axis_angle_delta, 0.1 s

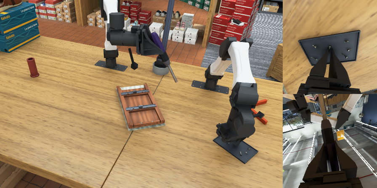R 383 85 318, -16 99 6, -99 -16 1, 27. L 454 449 15, 0 0 -100, 80 61 0, 9. Camera 1211 289 725, -77 -26 -59, -34 94 3

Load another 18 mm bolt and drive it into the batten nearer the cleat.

right gripper: 1.7
left position: -0.1 0.0 0.0; rotation: -0.29 0.60 -0.75 0.4; gripper: 0.0
